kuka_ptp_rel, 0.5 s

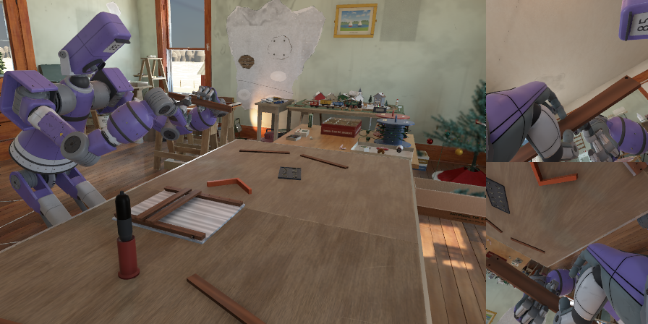R joints 96 12 -34 80 -78 81 -38, 557 110 1053, -8 96 28, -16 26 -95, 23, tips 17 20 106, 17 74 107, 6 44 74, -10 40 66. L joints 76 36 -10 81 141 -69 -57, 560 158 1070, 8 -96 -27, -17 26 -95, 11, tips 18 -28 107, 18 -64 108, 6 -45 63, -10 -43 55. Torso joints 308. Base. Camera 1259 -990 1237, -38 88 -29, 91 41 2

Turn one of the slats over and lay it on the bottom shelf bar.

R: PTP_REL {A1 0.45, A2 -0.50, A3 -0.25, A4 -0.67, A5 -0.14, A6 -0.06, A7 0.17}
R: GRIP(23.7)
L: GRIP(0.0)
L: SET_thumb({thumb_x -0.9, thumb_y -0.2, thumb_z 0.8})
